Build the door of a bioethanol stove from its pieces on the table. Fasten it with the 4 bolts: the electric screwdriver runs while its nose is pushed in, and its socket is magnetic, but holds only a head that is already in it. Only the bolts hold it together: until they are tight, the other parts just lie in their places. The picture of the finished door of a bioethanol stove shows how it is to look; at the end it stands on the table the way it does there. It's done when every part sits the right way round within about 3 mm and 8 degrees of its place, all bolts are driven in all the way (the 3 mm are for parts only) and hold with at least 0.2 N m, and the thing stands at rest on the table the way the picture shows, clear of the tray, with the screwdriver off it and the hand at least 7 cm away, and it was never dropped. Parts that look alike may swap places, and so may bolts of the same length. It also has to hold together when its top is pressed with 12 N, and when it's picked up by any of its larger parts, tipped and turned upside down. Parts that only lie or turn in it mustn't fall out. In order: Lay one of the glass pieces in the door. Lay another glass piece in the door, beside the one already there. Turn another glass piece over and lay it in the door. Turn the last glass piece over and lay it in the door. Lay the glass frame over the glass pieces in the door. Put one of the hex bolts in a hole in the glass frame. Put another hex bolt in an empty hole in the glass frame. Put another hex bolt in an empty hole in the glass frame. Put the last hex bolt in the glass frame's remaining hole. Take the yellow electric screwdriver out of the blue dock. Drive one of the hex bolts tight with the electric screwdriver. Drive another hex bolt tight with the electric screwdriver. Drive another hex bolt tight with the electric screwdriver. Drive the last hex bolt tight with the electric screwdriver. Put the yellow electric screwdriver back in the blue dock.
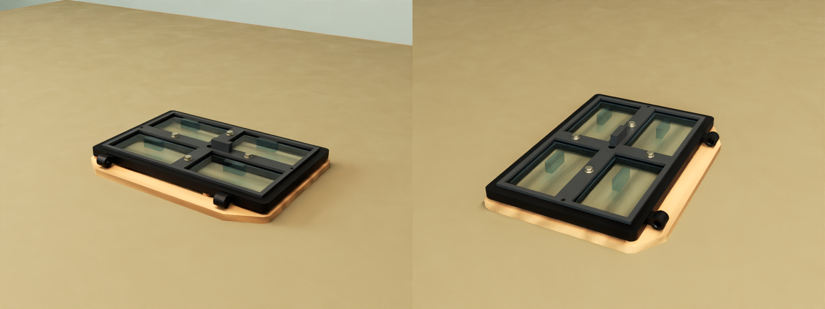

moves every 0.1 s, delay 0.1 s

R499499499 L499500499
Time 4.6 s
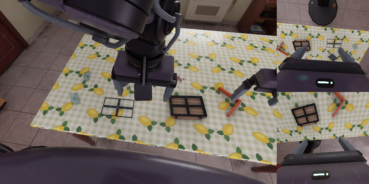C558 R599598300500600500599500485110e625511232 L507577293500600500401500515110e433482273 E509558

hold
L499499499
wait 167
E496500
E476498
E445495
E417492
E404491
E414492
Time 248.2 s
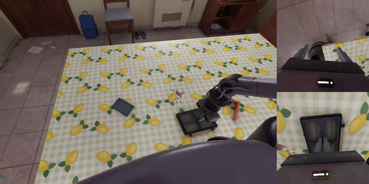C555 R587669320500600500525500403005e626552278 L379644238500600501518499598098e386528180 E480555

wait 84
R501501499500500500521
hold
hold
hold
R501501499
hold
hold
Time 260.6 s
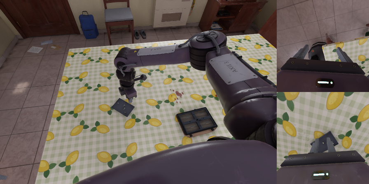C555 R491662346500600500547500412026e555561326 L379645238500600501518499598098e387528180 E480555

hold
hold
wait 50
R501500499500502500500
R500500499500507501500
R499500500500514501500
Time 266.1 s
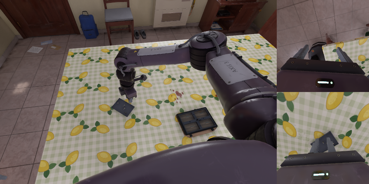C555 R491662346500600500542500409026e555562326 L379645238500600501518499598098e387528180 E480555

R499501500500522501500
R497501499500530501500
R496502500500536501500
R494502500500540501500
R494502500500541501500
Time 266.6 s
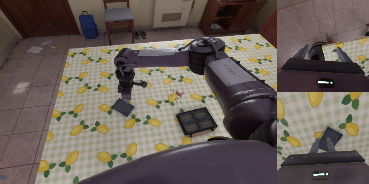C555 R489663347498600500484500401026e555567325 L379645238500600501518499598098e387528180 E480555

R494502499499541501500
R495502500499541501500
R494502500499540501500
R495502500499540501500
R495502499499541501500e496508498
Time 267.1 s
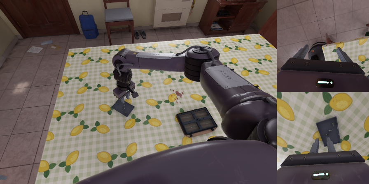C555 R485665347497600500420497441026e553573323 L379645238500600501518499598098e387528180 E480555

R495502499499541502500
R494502499499541502500
R495502500498541501500
R495502500498541501500
R494502499498541501500
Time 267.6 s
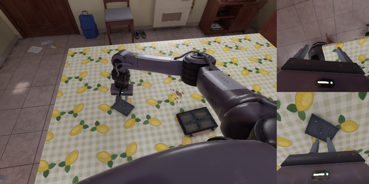C555 R481665347494600501401494515026e552577321 L379644238500600501518499598098e387527179 E480555

R494502499498541501500
R495502500498540501500
R495502499498540502500
R494502499497541502500
R494502499497541502500
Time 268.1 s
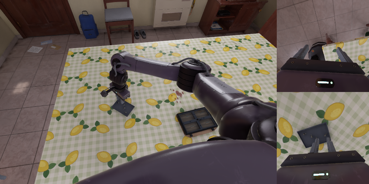C555 R478667347493600501441495581026e550583318 L379644238500600501518499598098e387527179 E480555

R494501500497541501500
R495502500497538501500
R496502500498533502500
R498502499498526501500
R499500499498518501500
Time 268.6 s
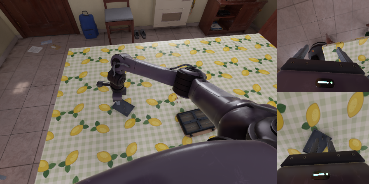C555 R475668347491600501503499600026e547587316 L379644238500600501518499598098e387527179 E480555

R499500499499510501500
R501500499500504500500
hold
hold
hold
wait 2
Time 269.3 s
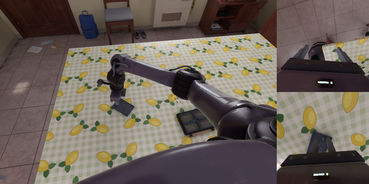C555 R474668347491600501513500599026e547587315 L379644238500600501518499598098e387527179 E480555

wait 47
R501500499500500500495
R502501499
R503502499
R505502500
R505502499
R505502499500500501495
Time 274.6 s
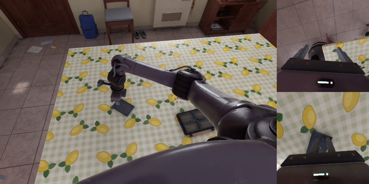C555 R475669347491600501513500599021e548588315 L379644238500600501518499598098e387527179 E480555

R505503499
R504503499500500500497
R503503499
R502504499
R501504499
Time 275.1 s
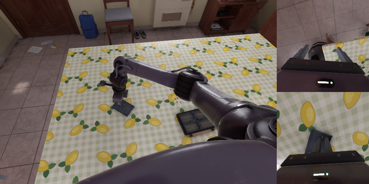C555 R477671347491600501513500599013e549589315 L379644238500600501518499598098e387527179 E480555

R501503499
hold
hold
R501500500500500500496
hold
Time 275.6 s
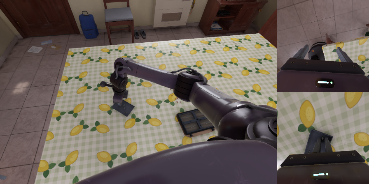C555 R477673347491600501513500599013e549589315 L379644238500600501518499598098e387527179 E480555

hold
hold
R501500499500500500497
hold
hold
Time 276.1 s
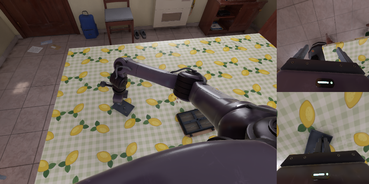C555 R477673347491600501513500599006e549589315 L379644238500600501518499598098e387527179 E480555

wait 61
R501498499
R502495499
R504489500501499501500
R508485501502496502500
R518484503503490503500
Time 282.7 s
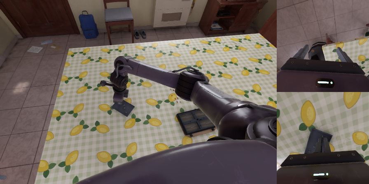C555 R478669347490599502510499600006e552588315 L379644238500600501518499598098e387527179 E480555

R528484505505485504500
R536485506507480504500
R542488506509476505500e555489497
R545490504511474505500
R547492502512472505500
